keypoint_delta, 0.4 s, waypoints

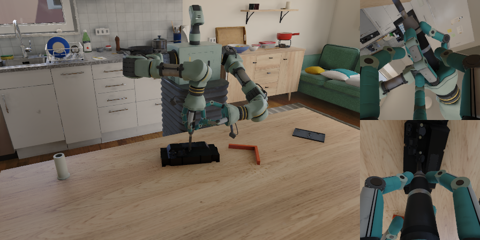R 44 468 968, -11 99 2, 25 1 97, 23, tips 0 -20 145, 17 9 145, -18 10 145. L 95 431 983, -99 6 -15, 16 3 -99, 53, tips 0 35 147, 30 -18 147, -30 -18 147. Base. Camera 625, 0 41 91, 100 1 0

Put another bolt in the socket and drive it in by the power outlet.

R500500500504500514497499486t499524487i477485485m525482483 L456503494499499504500499495t500500500i500500500m500500500 B500500500
